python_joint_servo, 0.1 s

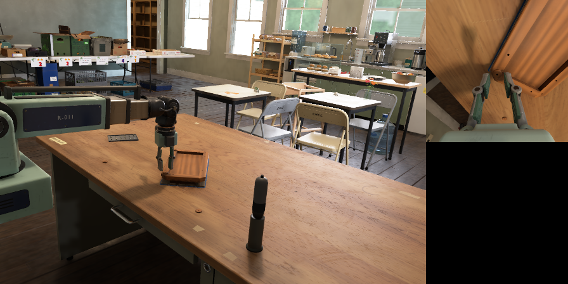R joints -3 86 58 60 0 -86 110, 625 34 71, 0 0 -100, 96 -29 0, 29. Torso joints 610. Base. Camera -144 -962 578, 68 67 -31, 71 -70 6
arm.servo_j([-0.059, 1.499, 0.058, 0.060, -0.004, -1.502, 1.922])
arm.gripper.move(0.029)
torso.move(0.610)
base.move(0.000, 0.000, 0.000)

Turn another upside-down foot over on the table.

arm.servo_j([-0.065, 1.506, 0.057, 0.059, -0.004, -1.509, 1.928])
